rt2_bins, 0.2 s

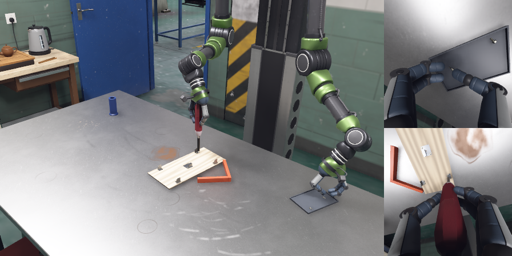R 368 -74 167, 0 1 -100, -25 -97 -1, 19, tips 0 -18 145, 12 19 146, -12 17 145. L 284 475 23, 2 4 -100, 67 -75 -2, 12, tips 0 15 130, 12 -14 131, -12 -14 131. Base. Camera 1408 800 836, -67 -59 -46, -67 75 2

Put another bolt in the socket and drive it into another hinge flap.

0 128 128 128 128 128 128 247 128 128 128 128 128 128 128 128 128 128 128 128 128 128 128 230 128 128 128 128 128 128 128 128 128 128 128 128
